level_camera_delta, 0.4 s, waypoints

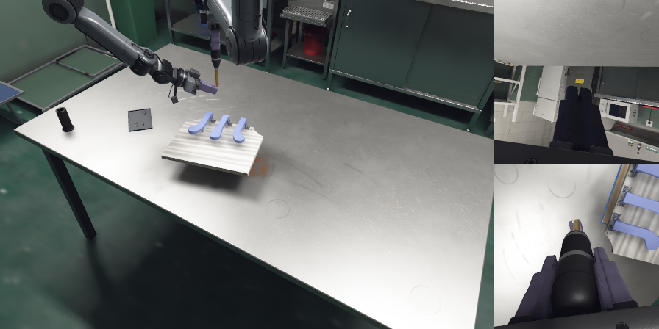R -110 549 1229, -1 100 0, 17 0 -99, 36. L -124 736 1230, 85 47 22, -25 0 97, 2. Base. Camera 900, 1 68 74, 100 -1 0

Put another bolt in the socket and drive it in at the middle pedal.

R500500504500497500464 L500500500500500500499 B500500500
